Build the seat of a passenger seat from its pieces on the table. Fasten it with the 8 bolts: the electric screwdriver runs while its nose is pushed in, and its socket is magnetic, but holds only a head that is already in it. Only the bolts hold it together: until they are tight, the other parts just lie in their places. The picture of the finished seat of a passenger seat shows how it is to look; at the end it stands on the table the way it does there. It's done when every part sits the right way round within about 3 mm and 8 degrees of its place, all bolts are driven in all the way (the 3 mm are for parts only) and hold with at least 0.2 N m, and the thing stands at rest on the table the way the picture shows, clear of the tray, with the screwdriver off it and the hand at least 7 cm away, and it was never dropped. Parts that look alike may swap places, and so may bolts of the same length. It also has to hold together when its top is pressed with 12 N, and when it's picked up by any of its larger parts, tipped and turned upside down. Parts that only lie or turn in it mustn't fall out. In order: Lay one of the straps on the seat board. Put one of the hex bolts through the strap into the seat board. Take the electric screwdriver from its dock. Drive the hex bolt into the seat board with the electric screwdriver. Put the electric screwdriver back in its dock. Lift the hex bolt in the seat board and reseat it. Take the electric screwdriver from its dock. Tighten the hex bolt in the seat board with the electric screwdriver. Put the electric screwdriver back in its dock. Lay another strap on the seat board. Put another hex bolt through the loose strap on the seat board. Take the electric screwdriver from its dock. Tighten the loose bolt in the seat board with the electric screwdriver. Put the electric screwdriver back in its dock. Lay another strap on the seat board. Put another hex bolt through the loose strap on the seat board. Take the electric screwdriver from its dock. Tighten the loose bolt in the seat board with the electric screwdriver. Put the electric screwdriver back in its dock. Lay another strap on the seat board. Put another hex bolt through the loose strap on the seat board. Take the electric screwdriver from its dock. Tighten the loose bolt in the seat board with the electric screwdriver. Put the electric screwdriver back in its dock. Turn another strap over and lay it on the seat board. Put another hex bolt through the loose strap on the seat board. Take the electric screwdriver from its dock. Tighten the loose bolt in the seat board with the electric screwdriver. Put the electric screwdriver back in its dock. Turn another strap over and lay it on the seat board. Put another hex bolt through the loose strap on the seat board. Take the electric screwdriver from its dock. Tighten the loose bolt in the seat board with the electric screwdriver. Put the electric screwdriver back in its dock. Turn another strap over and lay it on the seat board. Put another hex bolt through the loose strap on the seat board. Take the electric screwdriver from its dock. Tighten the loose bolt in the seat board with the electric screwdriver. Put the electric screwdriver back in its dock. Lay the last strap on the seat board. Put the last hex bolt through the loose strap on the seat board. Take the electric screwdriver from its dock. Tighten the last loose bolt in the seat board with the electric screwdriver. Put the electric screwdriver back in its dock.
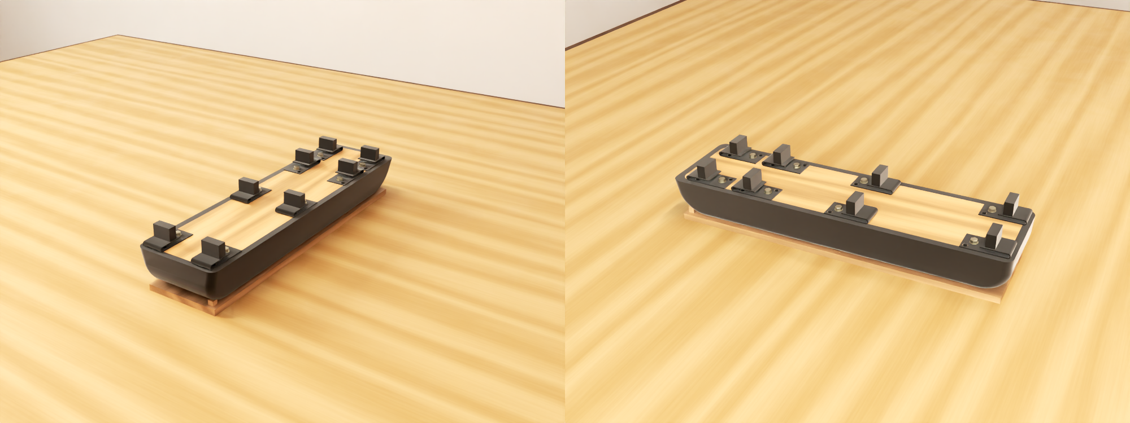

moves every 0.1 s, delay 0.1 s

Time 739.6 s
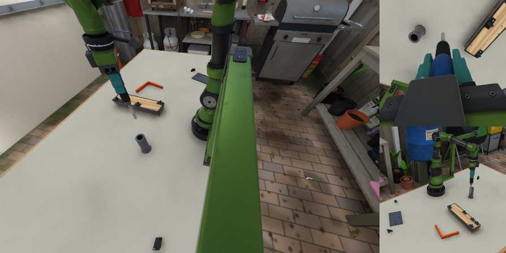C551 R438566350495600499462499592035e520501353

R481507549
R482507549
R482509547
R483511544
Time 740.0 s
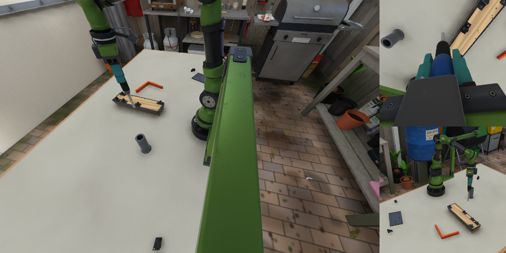C551 R430570371495600499462499592035e511503359

R485511537
R488511528
R493511517
R497509506
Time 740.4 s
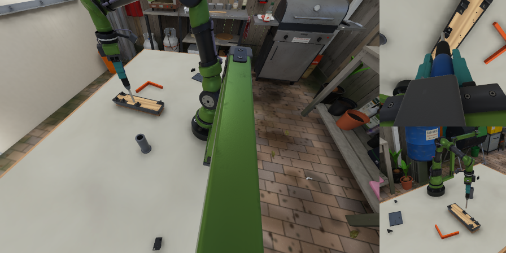C551 R424576386495600499462499592035e501506367

R500505501
hold
hold
hold
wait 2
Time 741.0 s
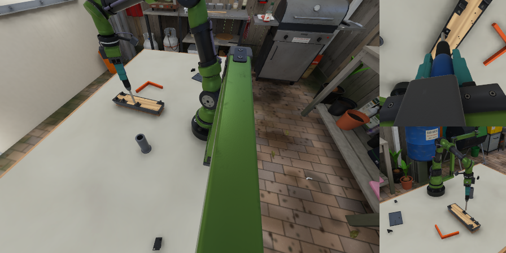C551 R424577387495600499462499592035e501506367

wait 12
R499500503
R497502506
R496504508e495503509
R496505508
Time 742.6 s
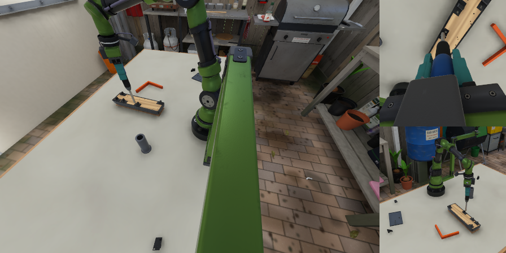C551 R424578388495600499462499592035e501506368

R498504505
R499504501
R500503500
R500502500
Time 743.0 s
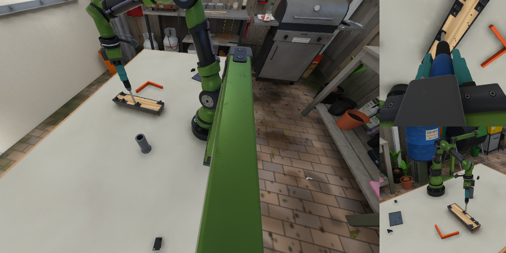C551 R423580390495600499462499592035e499507371

R500501501
hold
hold
hold
hold
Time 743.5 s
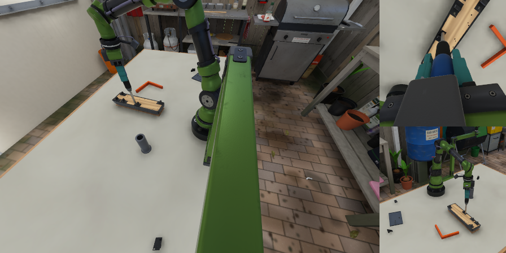C551 R423581390495600499462499592035e499507371

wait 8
R500500499
R500501499
R501502499
R501502500
hold
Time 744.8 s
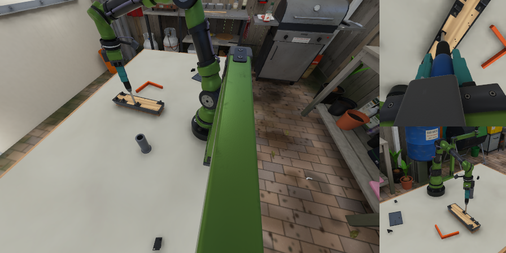C551 R423582390495600499462499592035e499507371

hold
R500500500
hold
hold
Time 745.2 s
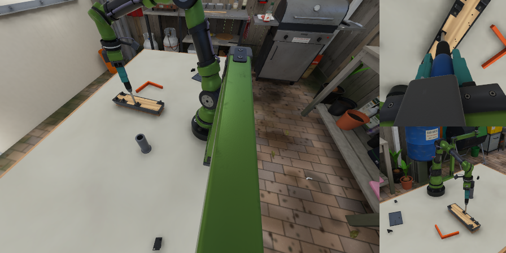C551 R423582390495600499462499592035e499507371

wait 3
R500500500
R500501500
R500502501
R500503501
R500505500
R500505500
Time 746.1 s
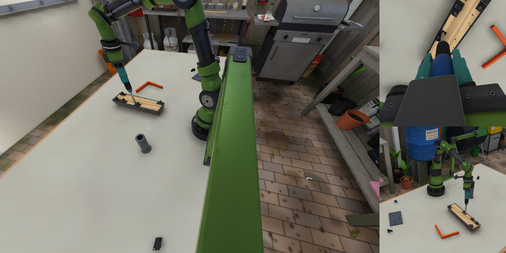C551 R423582390495600499462499592035e499507371

R500505500
R500504500
hold
R500504500
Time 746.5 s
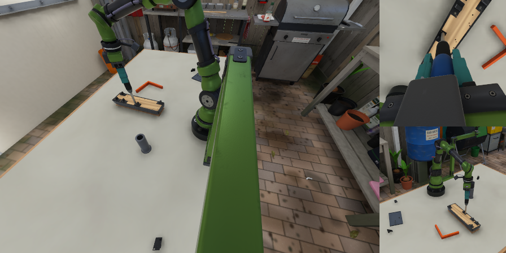C551 R423583390495600499462499592035e499507371

hold
R500504499
hold
R500504499500500500500
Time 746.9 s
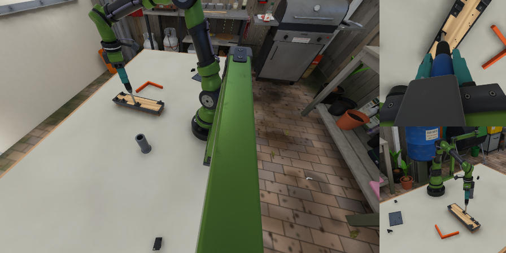C551 R423583390495600499462499592035e499507371

hold
hold
hold
hold
